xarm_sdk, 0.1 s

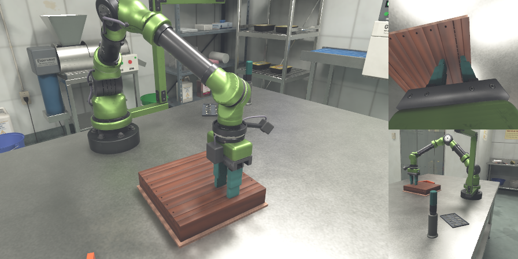R 487 57 62, -1 0 -100, 99 -12 -1, 35. Camera 847 -312 432, -72 56 -41, 62 78 -2
arm.set_servo_cartesian([486.7, 57.4, 61.6, -179.5, 0.2, 82.9])
arm.set_gripper_position(319)

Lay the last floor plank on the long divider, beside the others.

arm.set_servo_cartesian([486.9, 57.4, 61.6, -179.4, 0.3, 82.8])
arm.set_gripper_position(377)
